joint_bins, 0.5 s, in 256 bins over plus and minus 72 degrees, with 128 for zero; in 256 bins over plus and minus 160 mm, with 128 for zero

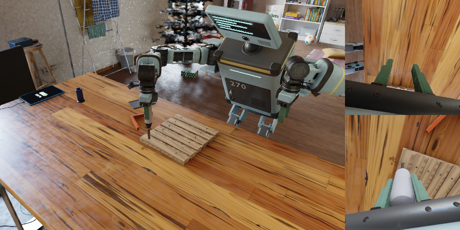R joints 129 35 -90 70 -86 95 97, 634 -260 172, 2 1 -100, -88 -47 -2, 37. L joints 142 58 -84 115 -70 106 -32, 432 280 267, -1 -1 -100, 100 -4 -1, 41. Torso joints 337. Base. Camera 1400 457 818, -68 -51 -53, -60 80 1

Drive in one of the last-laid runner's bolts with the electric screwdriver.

128 128 128 128 128 128 128 63 128 128 128 128 128 128 128 96 128 128 128 128
